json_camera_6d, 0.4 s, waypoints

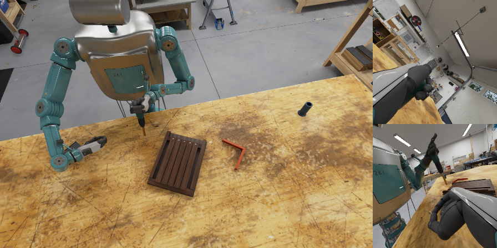R -445 67 1007, 13 -47 87, 98 -6 -18, 0, tips 18 39 106, 19 52 108, 7 43 69. L -270 -63 820, -89 27 -37, -46 -62 64, 0, tips 65 -95 80, 22 -33 67, 5 -29 64. Base. Camera 961, -3 -54 -84
{"right": {"position": [-0.445, 0.067, 1.007], "rotation": [-0.139, -0.880, -0.455, 0.981, -0.061, -0.183], "gripper": 0.000, "thumb": [0.018, 0.039, 0.106], "index": [0.019, 0.052, 0.108], "middle": [0.007, 0.043, 0.069]}, "left": {"position": [-0.270, -0.063, 0.820], "rotation": [0.059, -0.738, -0.672, -0.458, -0.618, 0.639], "gripper": 0.000, "thumb": [0.065, -0.095, 0.080], "index": [0.022, -0.033, 0.067], "middle": [0.005, -0.029, 0.064]}, "base": [0.000, 0.000, 0.000]}

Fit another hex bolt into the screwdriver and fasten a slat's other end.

{"right": {"position": [-0.373, 0.037, 0.999], "rotation": [-0.094, -0.651, -0.753, 0.931, 0.210, -0.298], "gripper": 0.000, "thumb": [0.018, 0.041, 0.106], "index": [0.019, 0.050, 0.107], "middle": [0.006, 0.043, 0.070]}, "left": {"position": [-0.350, -0.092, 0.796], "rotation": [0.097, -0.687, -0.720, -0.334, -0.704, 0.627], "gripper": 0.000, "thumb": [0.065, -0.096, 0.080], "index": [0.022, -0.036, 0.062], "middle": [0.005, -0.034, 0.058]}, "base": [0.000, 0.000, 0.000]}
